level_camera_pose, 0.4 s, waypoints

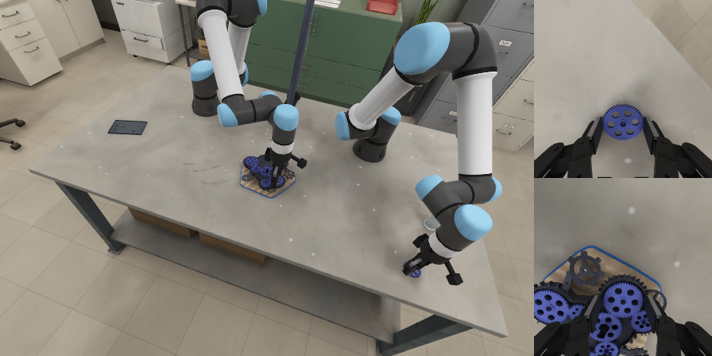R 94 738 665, 0 100 0, -27 0 -96, 60. L 535 775 336, 0 100 0, -92 0 -40, 55. Camera 796, 6 75 66, 100 -7 0
R523684416500600500473500404060 L634694334500600500408500460055

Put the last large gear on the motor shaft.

R523685416500600500473500404061 L634694334500600500408500460053
